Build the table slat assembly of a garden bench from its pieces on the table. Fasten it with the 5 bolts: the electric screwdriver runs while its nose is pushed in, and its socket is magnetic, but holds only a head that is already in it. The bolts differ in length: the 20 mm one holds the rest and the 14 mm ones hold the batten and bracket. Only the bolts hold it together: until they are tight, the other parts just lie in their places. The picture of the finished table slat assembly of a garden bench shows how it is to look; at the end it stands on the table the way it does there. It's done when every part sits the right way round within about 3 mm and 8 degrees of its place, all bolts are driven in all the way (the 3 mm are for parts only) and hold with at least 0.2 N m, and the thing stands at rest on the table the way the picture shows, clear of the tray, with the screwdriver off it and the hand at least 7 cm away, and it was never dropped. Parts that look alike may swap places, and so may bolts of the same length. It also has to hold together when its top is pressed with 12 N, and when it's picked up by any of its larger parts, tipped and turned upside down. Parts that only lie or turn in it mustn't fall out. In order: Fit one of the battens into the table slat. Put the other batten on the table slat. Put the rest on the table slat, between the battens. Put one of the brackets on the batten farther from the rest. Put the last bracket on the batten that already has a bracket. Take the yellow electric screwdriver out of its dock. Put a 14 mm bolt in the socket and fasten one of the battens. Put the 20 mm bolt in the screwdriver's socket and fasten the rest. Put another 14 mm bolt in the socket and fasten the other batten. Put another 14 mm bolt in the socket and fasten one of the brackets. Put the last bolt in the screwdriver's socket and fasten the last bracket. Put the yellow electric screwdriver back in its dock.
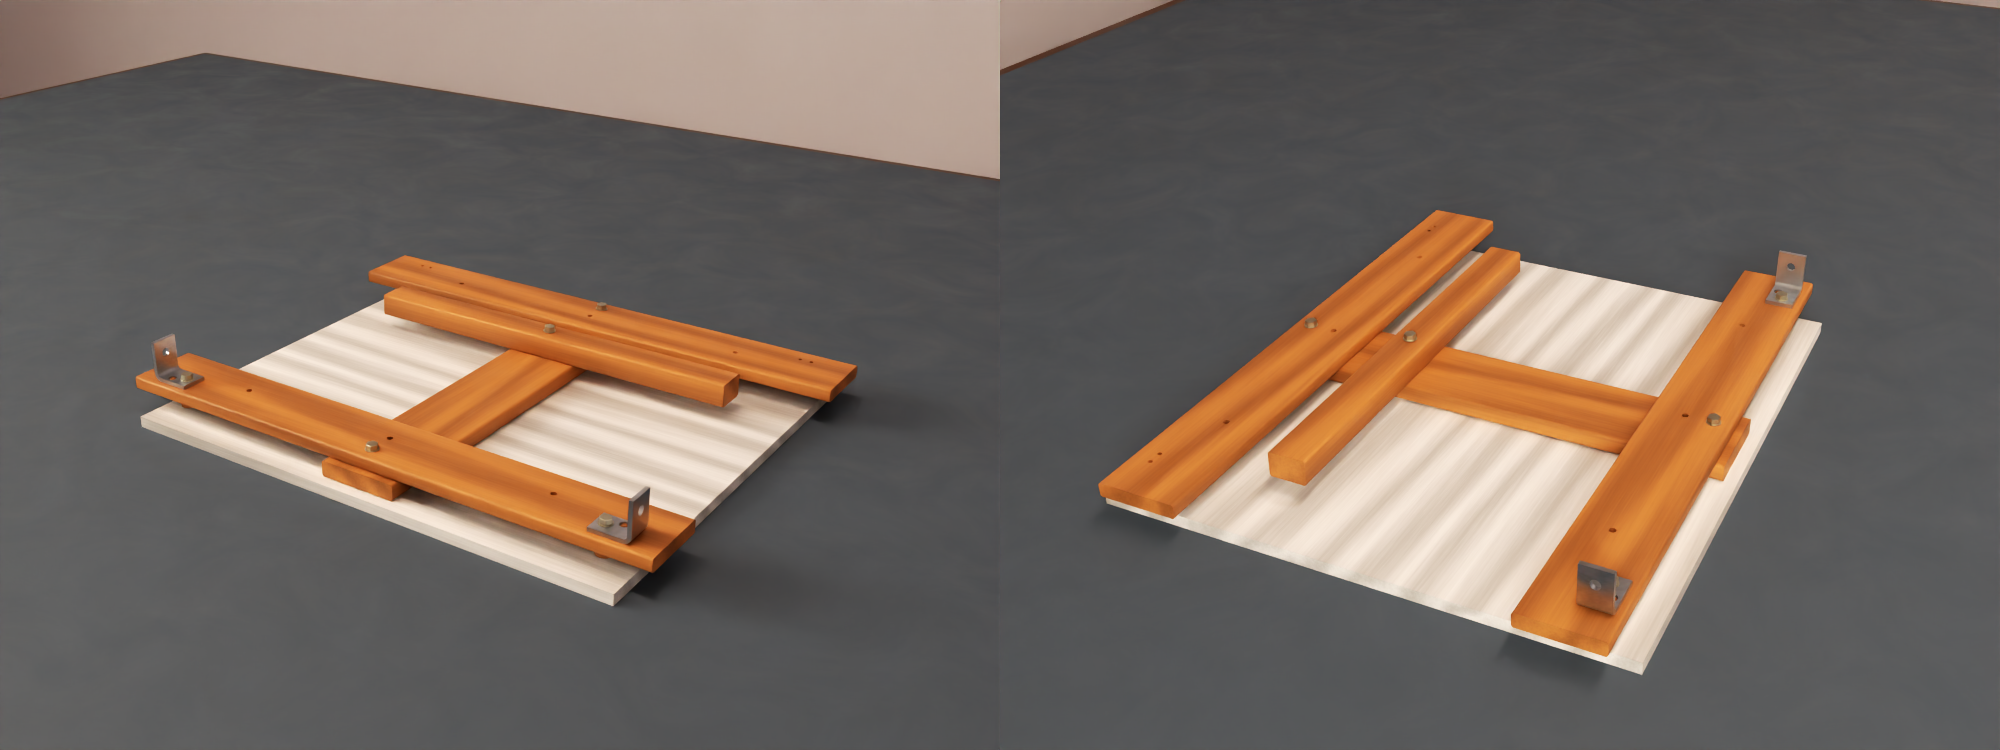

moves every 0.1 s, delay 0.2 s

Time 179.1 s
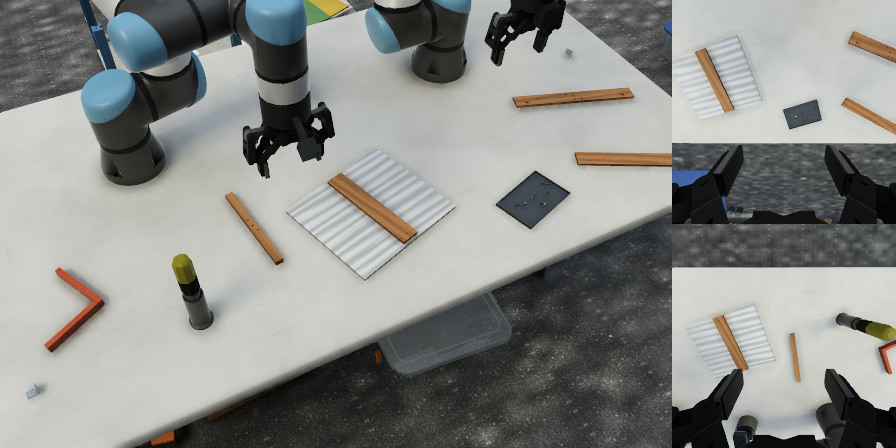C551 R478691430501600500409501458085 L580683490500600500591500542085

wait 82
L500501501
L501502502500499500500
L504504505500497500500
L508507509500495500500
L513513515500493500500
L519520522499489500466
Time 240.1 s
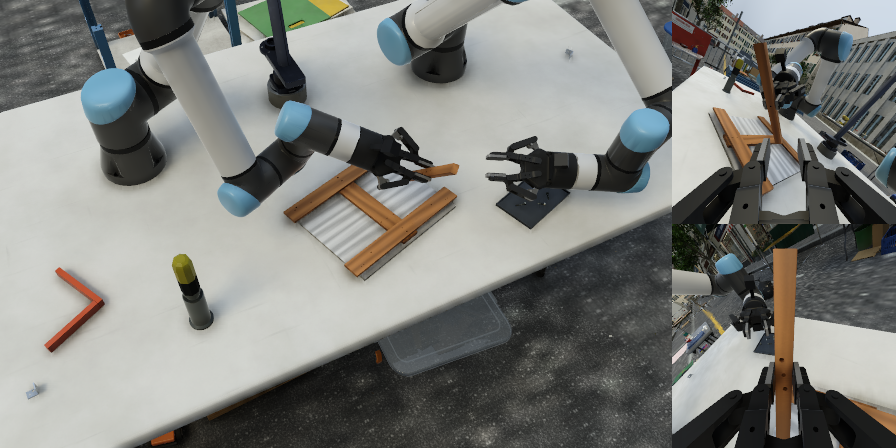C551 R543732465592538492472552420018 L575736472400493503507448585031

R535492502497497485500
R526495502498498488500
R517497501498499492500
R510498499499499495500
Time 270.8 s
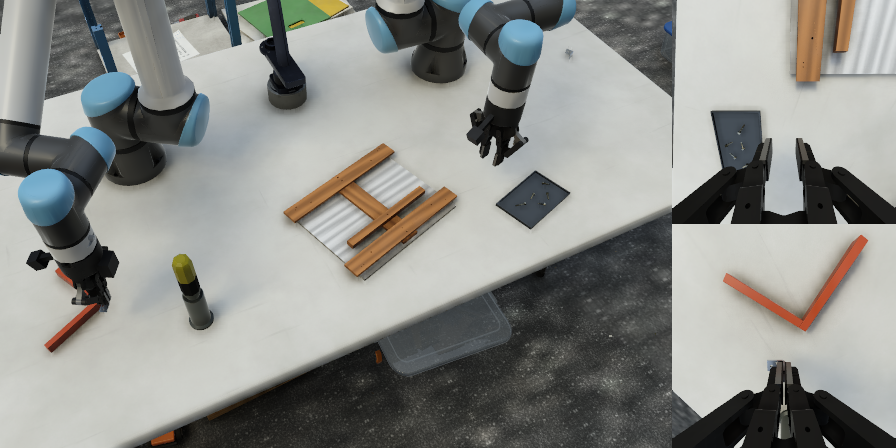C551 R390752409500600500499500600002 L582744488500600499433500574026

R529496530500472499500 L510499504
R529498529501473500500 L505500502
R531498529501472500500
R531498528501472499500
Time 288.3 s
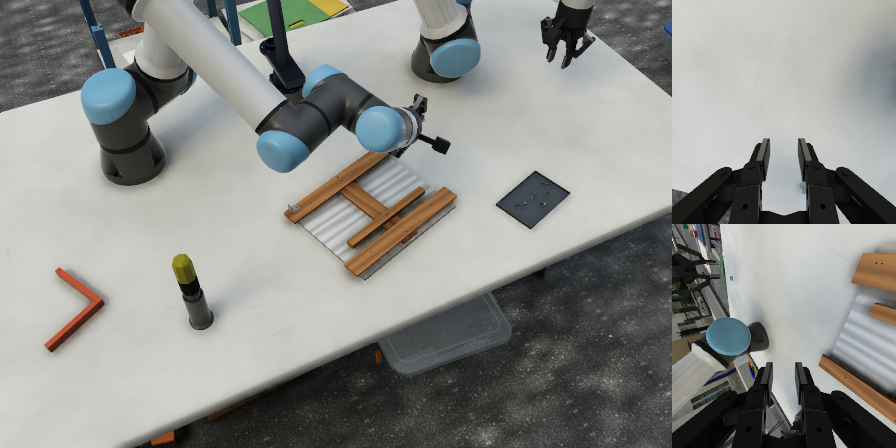C551 R541728496533559573461580453025 L635744572500600499428500570031

R505500502 L525508547
R502500500501500499500 L524512545501499500500
L523515542
L517517532501499499500
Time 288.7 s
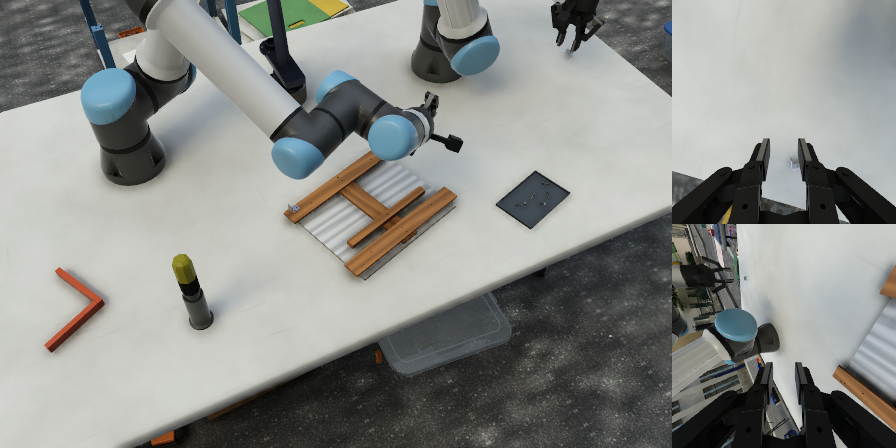C551 R544728497535555576464583457025 L646747592500600499427500568031

L511515520
L506511510
L502507504
L501503501
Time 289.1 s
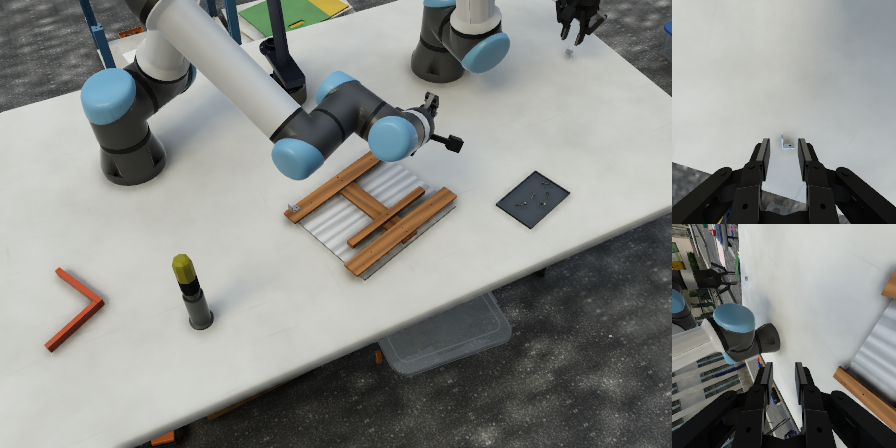C551 R545727497535554577465583457025 L653754604500600499426500567031

L500502500
hold
hold
hold
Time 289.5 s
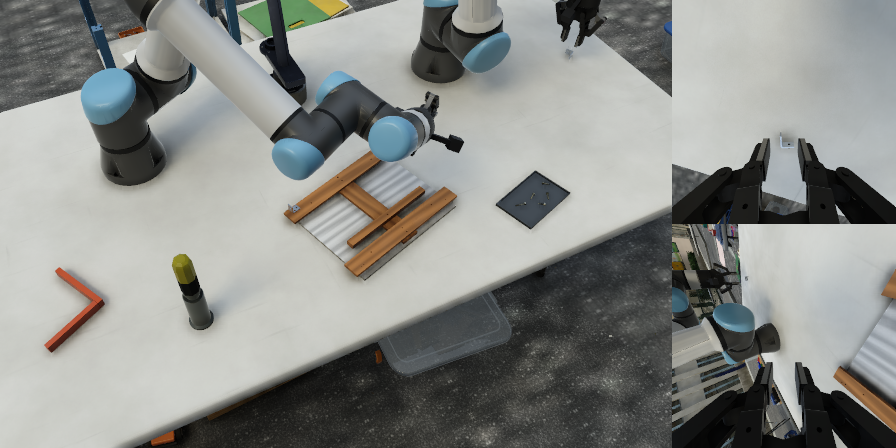C551 R545727497535554577465583457025 L653755605500600500426500567031

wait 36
L500500500500501500500
L500499502500504499500
L499500504500508496500
L498501505501513493500
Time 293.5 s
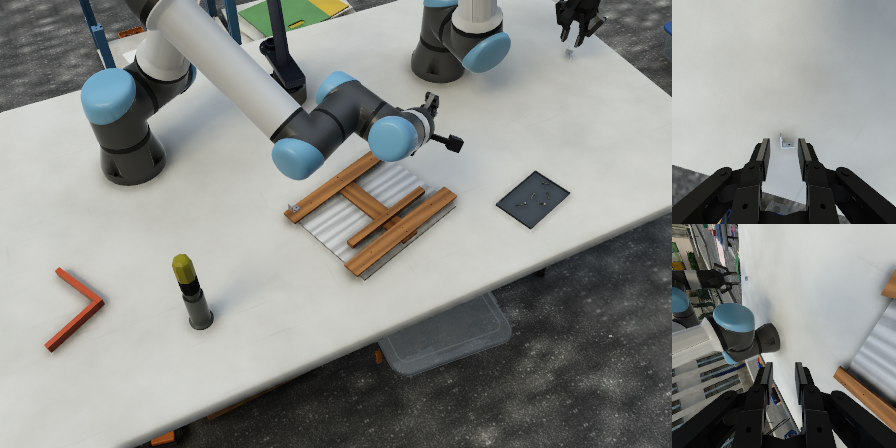C551 R545727497535554577465583457025 L653755605501600500428501569031

L498501506501519491480
L498500508501524489500
L498500510501527487500
L497500510501527487500
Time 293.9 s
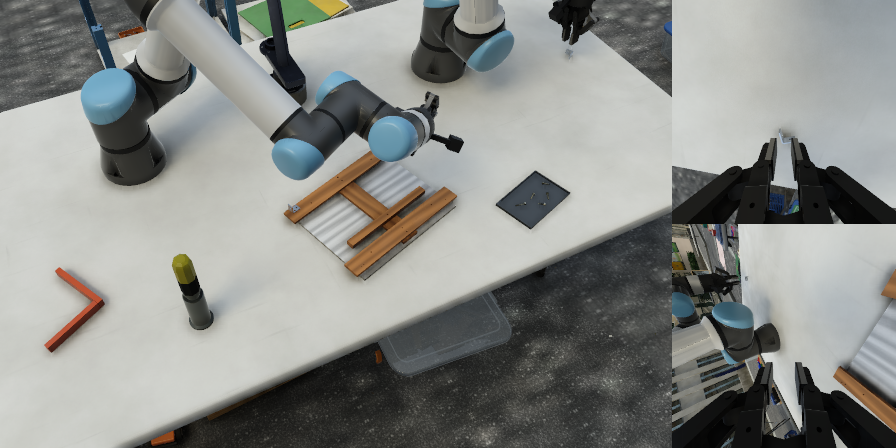C551 R545727497535554577465583457025 L652755608514599499450508586012

L497501510501528487500
L498501510501528487500
L497502509501528487500
L498502508501528487500
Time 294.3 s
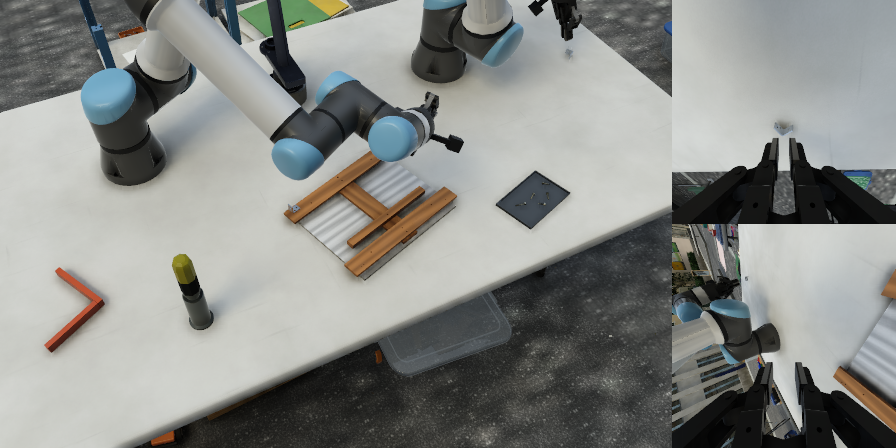C551 R545727497535554577465583457025 L651755612531595490492513599011

L498502508501528486500
L498502509501529486500
L499503509501529487500
L500505507501528488500
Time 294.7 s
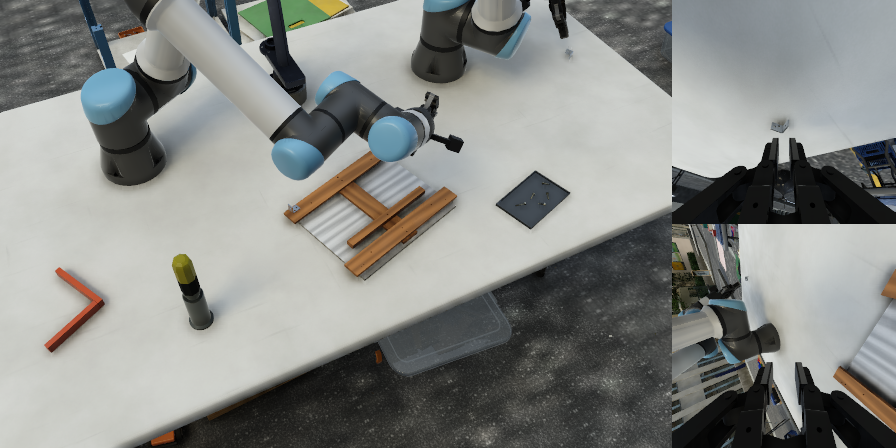C551 R545727497535554577465583457025 L650756616543587476535508593011

L501506504501522489500
L502508500500512494500
L503507498
L503505498
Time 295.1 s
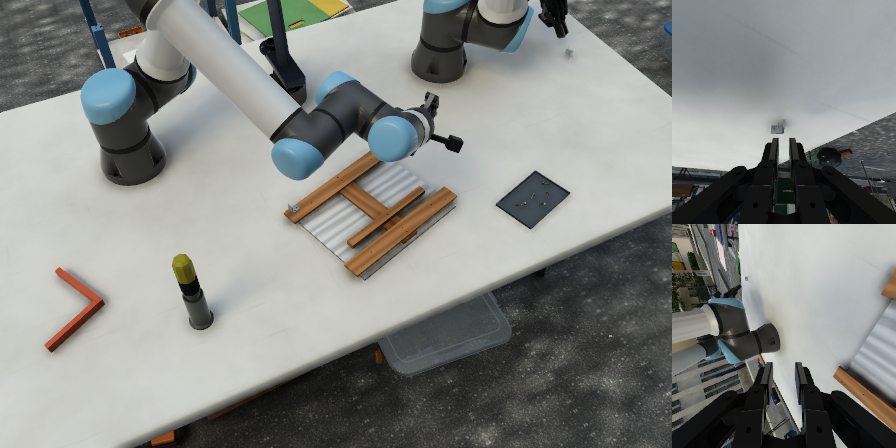C551 R544727497535554577465583457025 L651759618546581463563500578011

hold
L501501499
R500500500
hold
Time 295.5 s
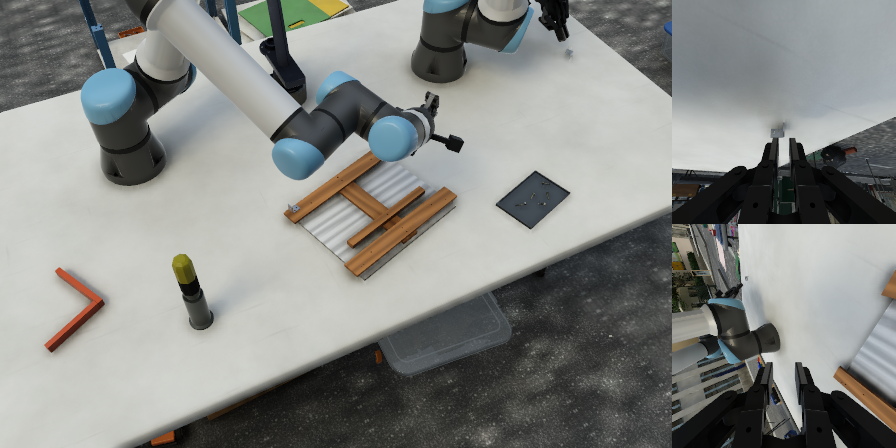C551 R545727497535554577465583457025 L652760617546581462563500577011

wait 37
L500501500
L501503499
L503506498
L505508496
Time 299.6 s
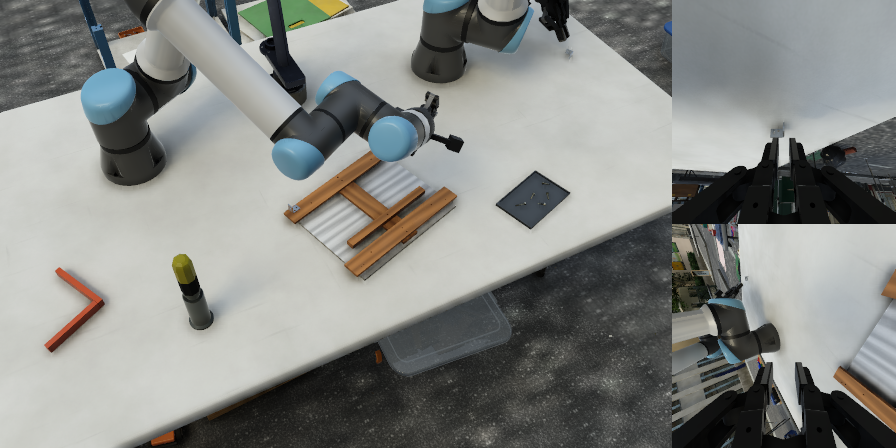C551 R545727497535554577465583457025 L652761617546581463563500578011

L506510495500499500500
L506511495
L505509496
L504507496
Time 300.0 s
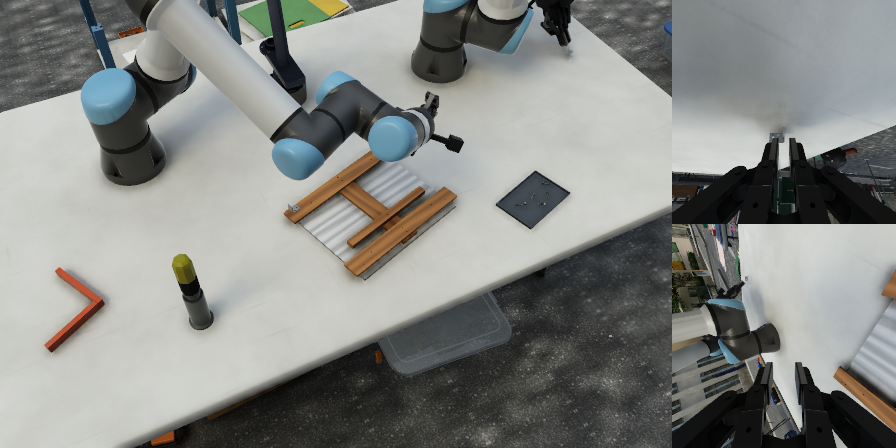C551 R545727497535554577465583457025 L654765615545581463563501578011

L503505498
L501503499
L501501499
L501501499501500499488
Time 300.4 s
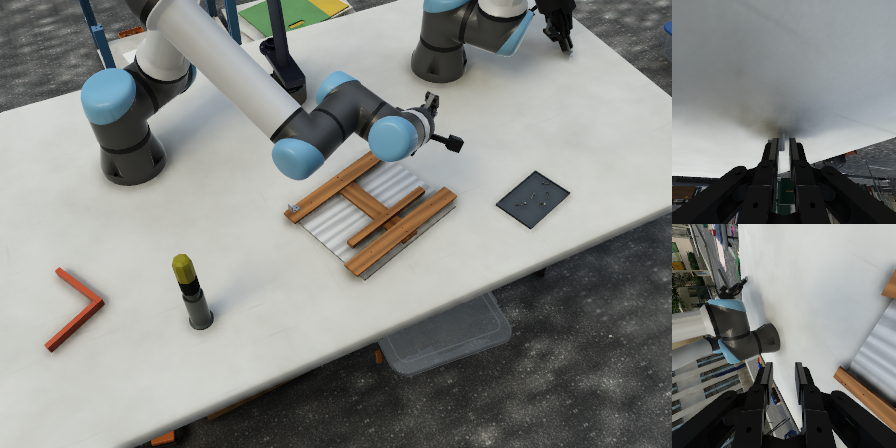C551 R545727497535554577465583457025 L656767614546581463563501578011

hold
L500500500500500500500
hold
hold
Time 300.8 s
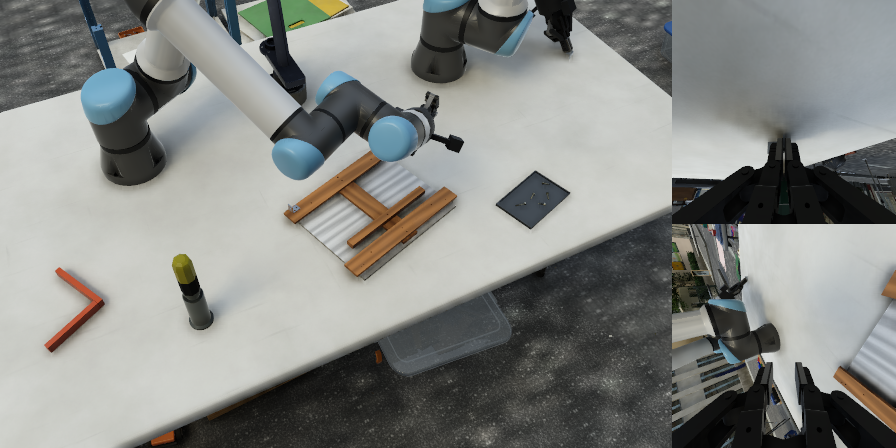C551 R545727497535554577465583457025 L656768614546581464563499578001

hold
hold
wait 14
R499500499 L500499500
R497499497 L499497500
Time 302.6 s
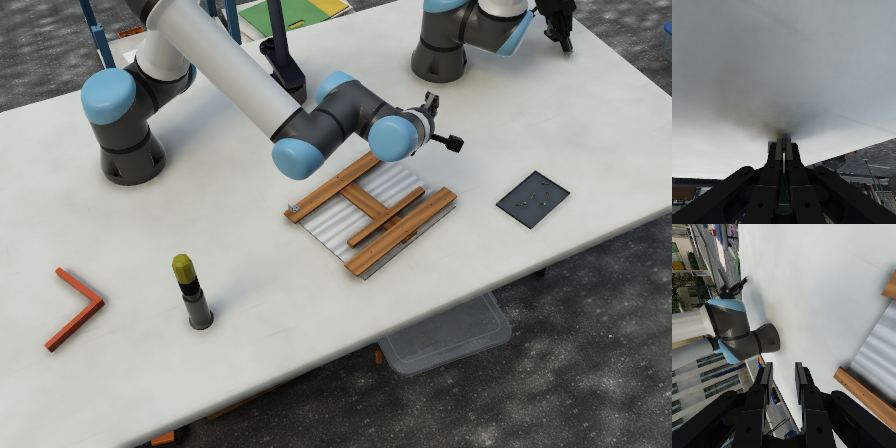C551 R545727497535554577465583457025 L656768614546581463563500578001

R492498493498501501500 L499492500
R486497489497501502529 L498487498500500501500
R477495481495502504500 L493482490502500503500
R468493474493502505500 L486479481505500505500
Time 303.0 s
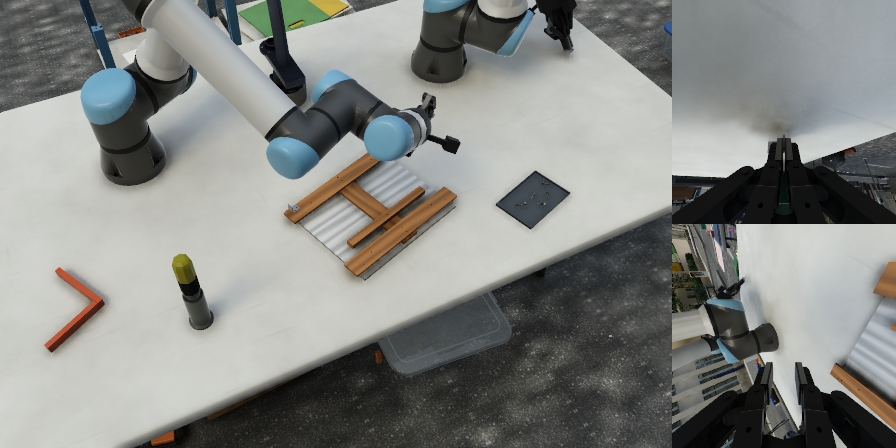C551 R541727494535556575463582456039 L655764613546581463562500578001

R462491470492502505500 L477479473507501508500
R459492468491503506500 L471481466508502510500
R458491466491503507500 L468482462509502511500
R460491467491502507500 L468484461509501511500
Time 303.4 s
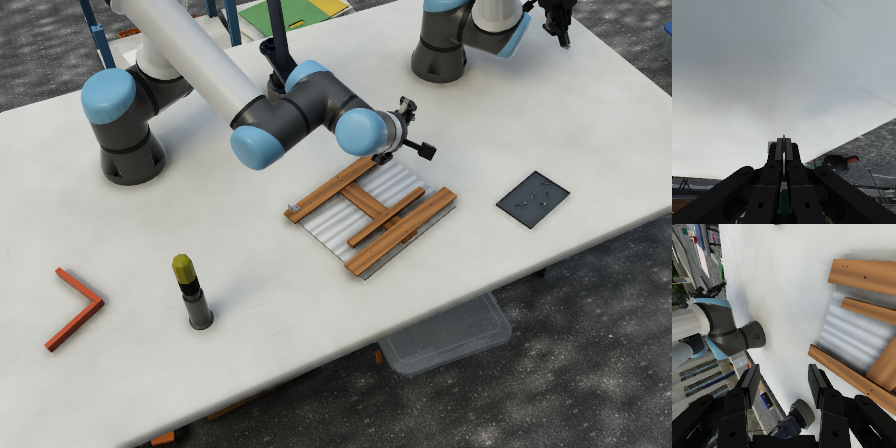C551 R525723482534567566455573449054 L646756602538588471563498578001

R459490467491502507500 L467485460509501511500
R459490468491503507500 L467487461509502512500
R458490468491503507500 L466487461509502512500
R458491468491502506500 L465488462509501511500
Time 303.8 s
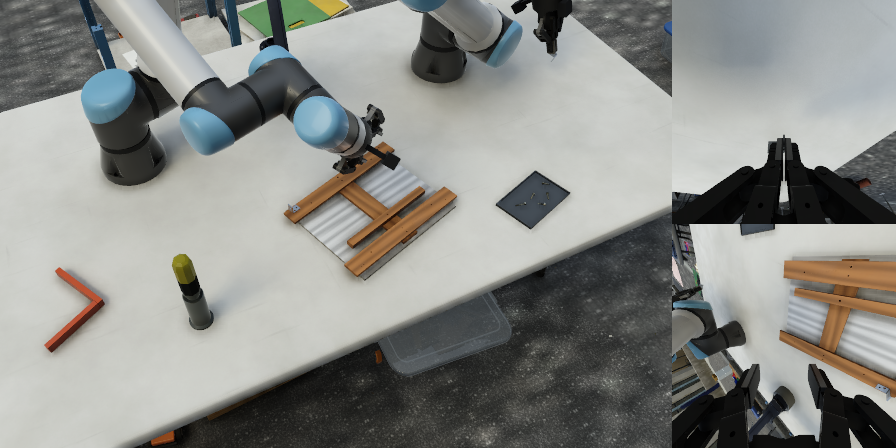C551 R507719468530577556446562443054 L632749585524596484564497576001

R458492467491502507500 L464489463510501511500
R458492466490503507500 L463490463510502511500
R459492466490503507500 L462493463510502511500
R459492465491503507500 L462494464509501511500
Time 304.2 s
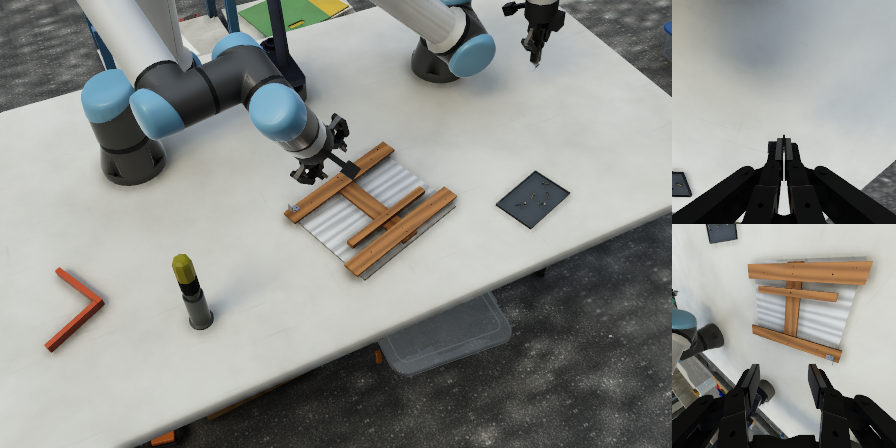C551 R489715454525586544439549438054 L616745569508600498566496575001

R459493465491503507500 L461496466509501511500
R459493466491502507500 L460497468509501511500
R458493467491502507500 L458497469509501512500
R458494467491503507500 L457496470509501512500
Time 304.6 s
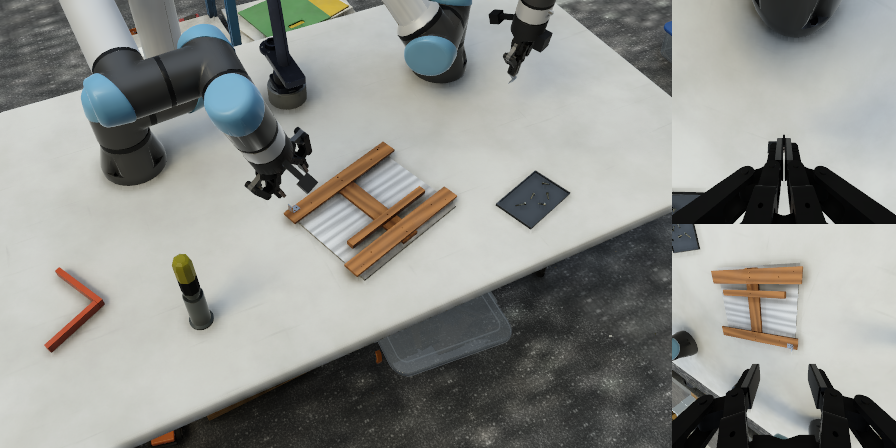C551 R471712439519593531432535436054 L599743555494599513568495573001

R459494466490503506500 L457498471509501512500
R460495464490503507500 L456500471510501512500
R460497466491503507500 L456502472509500512500
R458498467491503507500 L455504473509500512500
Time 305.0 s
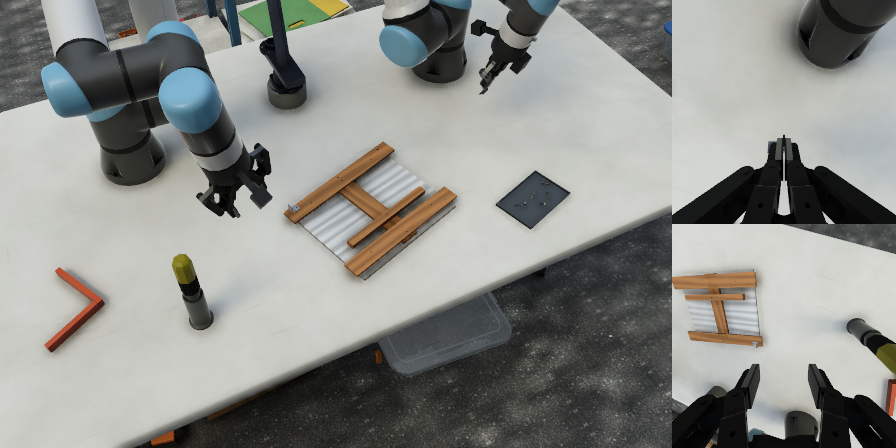C551 R453710424512598517426520436054 L580742542479594528570495571001

R458501467491503507500 L454505474509500512500
R462504468491503506500 L455507475509500512500
R470509474493502505500 L455508476509500512500
R479512482495502504500 L454509477509500512500
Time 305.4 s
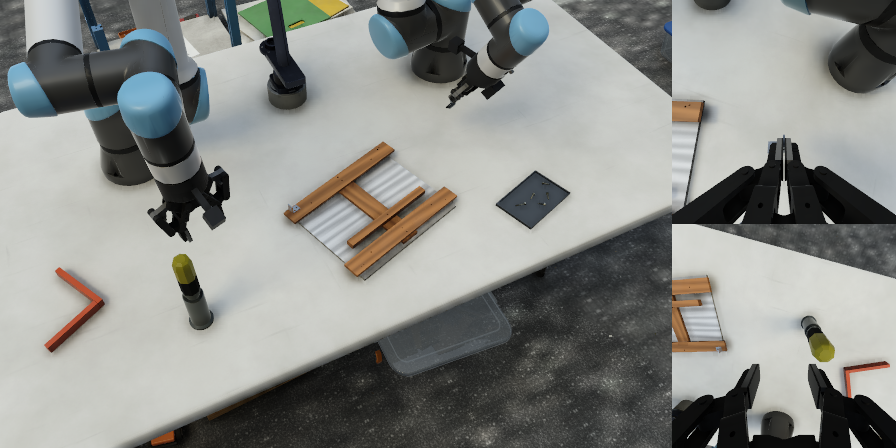C551 R435710410504600505422506438054 L560743531466584541572495569001

R489513490 L454511477509500512500
R496512496498500501500 L456513478509500512500
R499509499 L457515479508500512500
R500505499 L460516480507499511500
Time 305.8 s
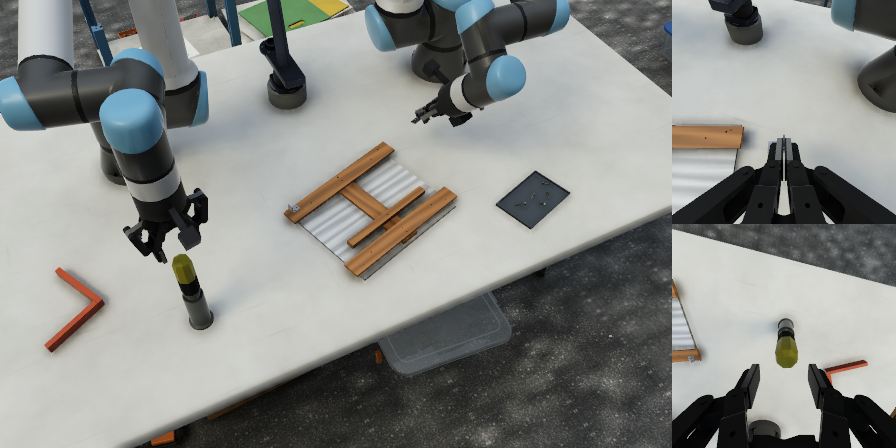C551 R430715405500600501421501439054 L541748522454571554574496568001

L469517484506499508500
R500501500 L478516489504499506500
L488514493
L496511496500499501500
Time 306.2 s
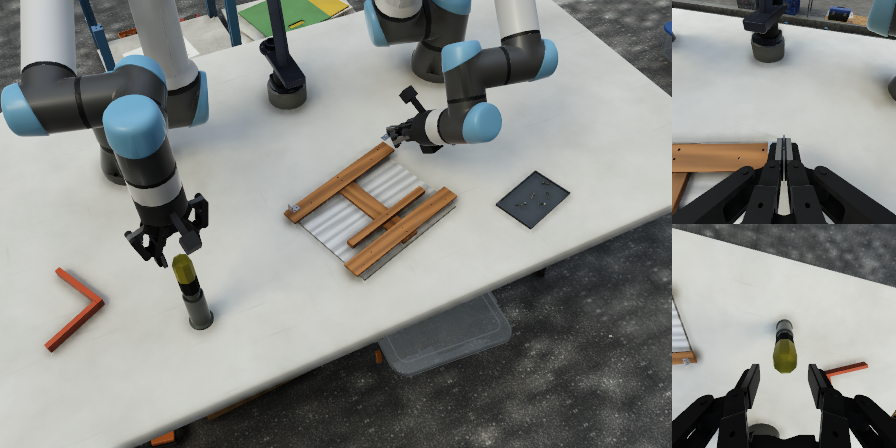C551 R430716405500600500421500439054 L526755515447560560574498567001

L499508499
L500505500
R500500500 L500502500
hold
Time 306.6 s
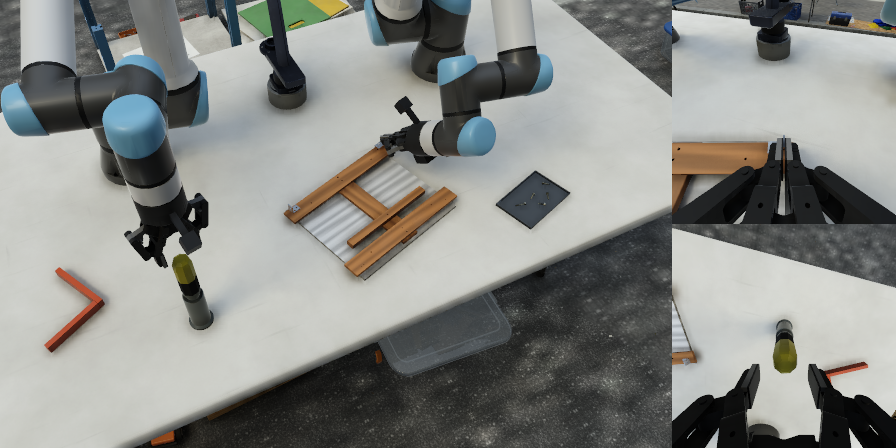C551 R430716405500600500421500439054 L525758515446559560574499567001

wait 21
L500501500
L500503500
L500504500
L500503500
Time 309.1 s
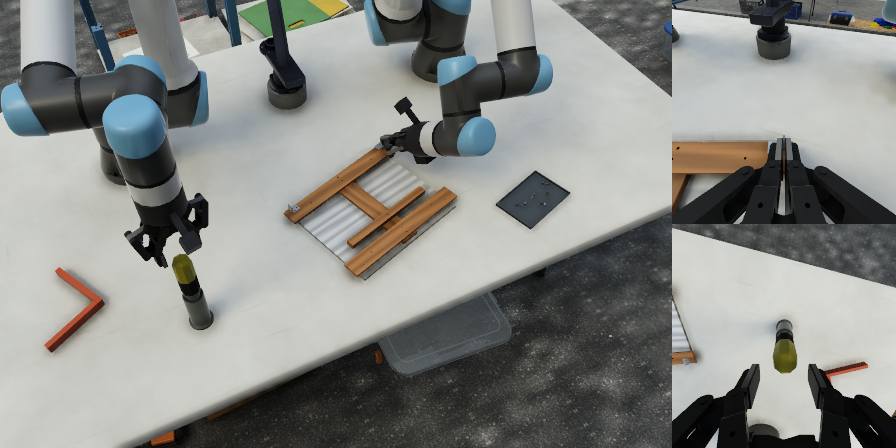C551 R430716405500600500421500439054 L525759515446559560574499567001

L500503500
hold
L500501500
L500502500499500501500
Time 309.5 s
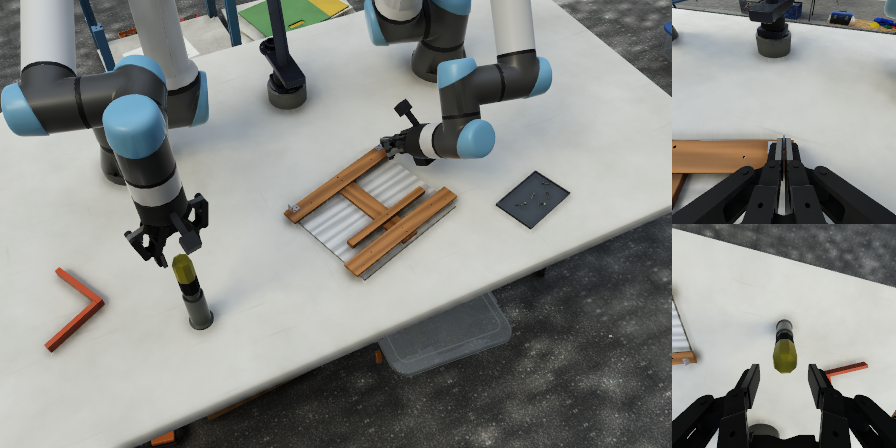C551 R430716405500600500421500439054 L525760515446559560574499567001

L501504500498500502500
L501504500498500502500
L500503501498500502500
L500503501498500502500
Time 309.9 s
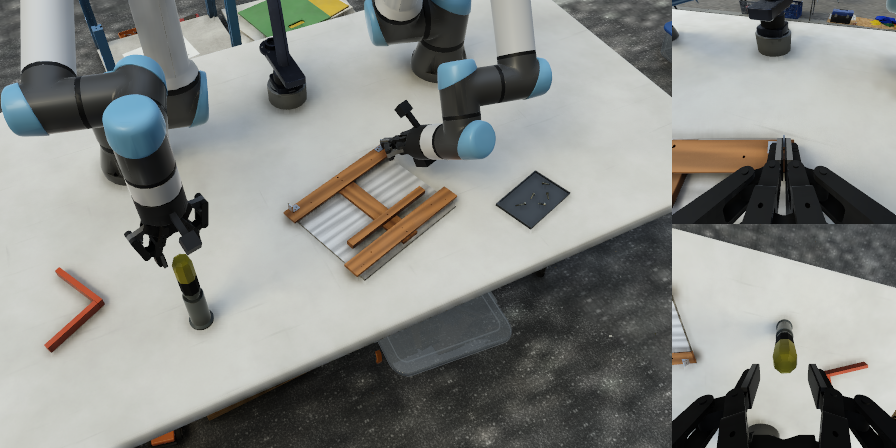C551 R430716405500600500421500439054 L526761515445559559574501567001

L501503500
hold
L500501500
hold
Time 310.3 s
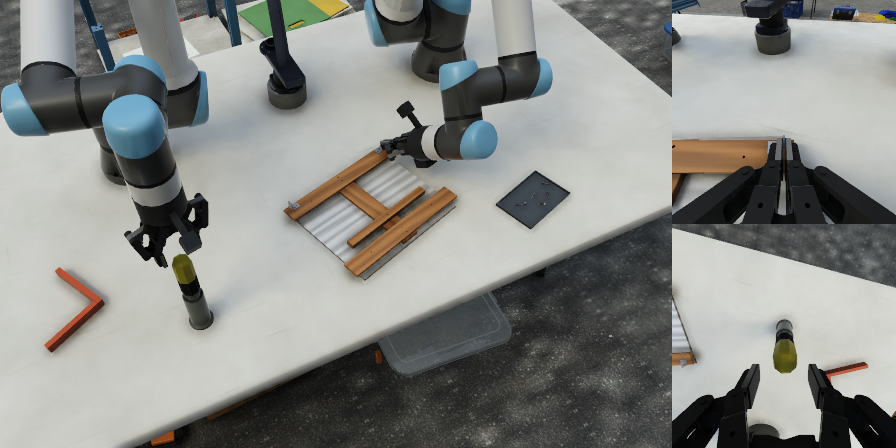C551 R429716405500600500421500439054 L526763515444559558574505567001

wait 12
L500500500
L500499500
L500498500501500499500
L500497500502500498500
hold
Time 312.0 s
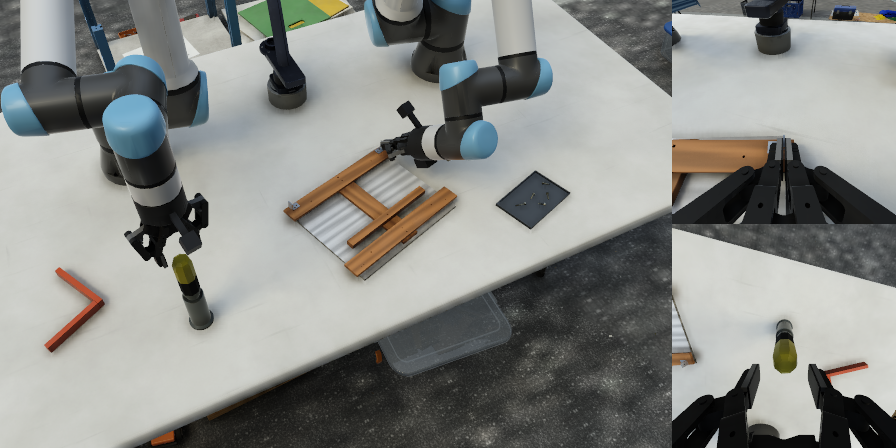C551 R429716405500600500421500439054 L526762515444559558574504567001

L500499500
hold
hold
hold
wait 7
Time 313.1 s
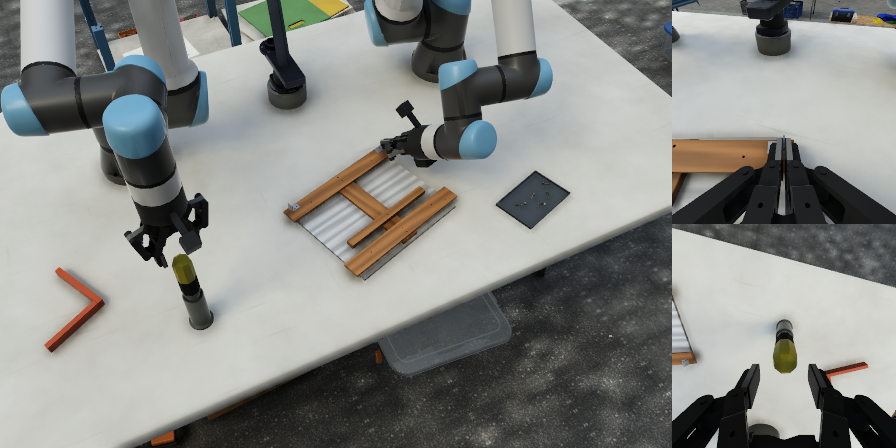C551 R430716405500600500421500439054 L526762515445559559574502567001

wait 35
R500501500
R500502500
R500504500500499500500
R500507500500498500500
R499509500500497500500
R499512500500497500500
